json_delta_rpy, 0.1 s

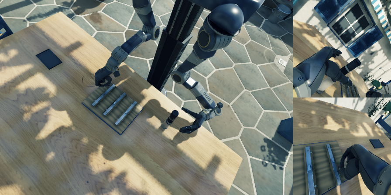R 393 -126 77, 10 23 -97, 77 -64 -7, 0, tips 18 39 106, 20 52 108, 7 44 66, -10 42 58, -22 41 53. L 273 351 179, 50 -86 7, -85 -50 -13, 96, tips 15 12 123, 21 -106 124, 4 -106 125, -13 -107 121, -28 -104 102. Base. Camera 662 253 907, -42 -15 -89, -63 76 17

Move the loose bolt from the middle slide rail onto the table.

{"right": {"position": {"x": 6.4, "y": -20.5, "z": -1.0}, "rotation": {"roll": -1.1, "pitch": 0.9, "yaw": -6.8}}}
